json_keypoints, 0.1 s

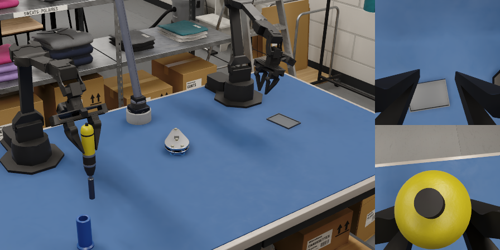R 579 -487 289, 54 -2 -84, -4 -100 0, 33. L 306 382 148, 0 -18 -98, -99 11 -2, 40. Camera 1790 -1032 1016, -73 52 -45, 58 82 1
{"right": {"points": [514.0, -484.8, 390.3, 579.8, -460.8, 289.3, 577.7, -513.9, 289.3]}, "left": {"points": [305.5, 404.1, 266.5, 275.9, 385.7, 147.8, 335.7, 378.9, 149.2]}}

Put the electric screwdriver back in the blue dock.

{"right": {"points": [528.5, -509.8, 384.2, 594.8, -491.2, 283.0, 590.5, -539.6, 282.9]}, "left": {"points": [305.7, 404.1, 266.5, 276.0, 385.7, 147.8, 335.6, 379.0, 149.1]}}
